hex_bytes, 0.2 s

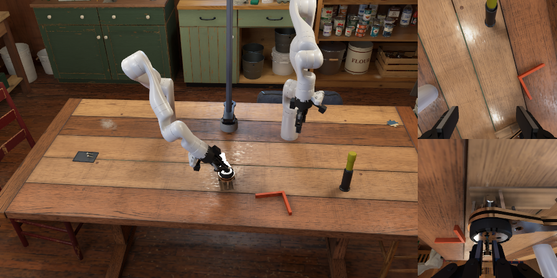R 25 1187 1352, 66 75 9, -12 -1 99, 13. L 361 1009 1415, 0 100 0, -39 0 -92, 81. Camera 2060, -2 60 80, 100 4 0

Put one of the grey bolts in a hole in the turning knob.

7F78037FF800800800AB08008008008008008000E9
